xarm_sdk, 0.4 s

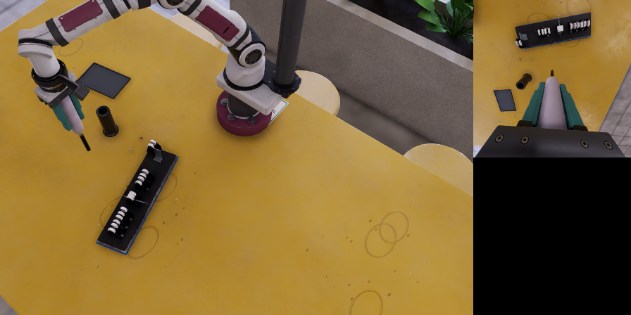R 419 -195 1015, 1 -1 -100, 100 4 1, 29. Camera 673 495 1875, -41 -32 -85, -62 79 0
arm.set_servo_cartesian([419.0, -195.0, 1014.8, 179.5, 0.7, 92.4])
arm.set_gripper_position(312)

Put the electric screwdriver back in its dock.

arm.set_servo_cartesian([342.3, -257.8, 1021.5, 180.4, 1.0, 85.3])
arm.set_gripper_position(0)
